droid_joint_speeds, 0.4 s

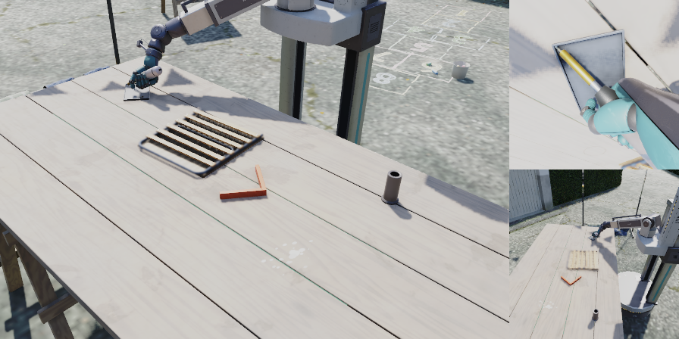R joints 42 66 89 48 -49 113, 614 -323 50, 98 8 -19, -20 18 -96, 0, tips 36 65 102, 19 31 74, 5 29 74, -8 26 69, -21 27 69. Torso joints 691. Base. Camera 1573 1208 853, -61 -56 -56, -69 73 1

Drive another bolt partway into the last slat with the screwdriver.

[0.04, -0.13, -0.025, 0.67, 0.25, -0.42, 1.00, 0.000, 0.000, 0.000, 0.000, 0.000, 0.000, 0.000, 0.000, 0.000, 0.000, 0.000, 0.000, 0.002, -0.003, 0.002, 0.000, 0.000, 0.000, 0.000]
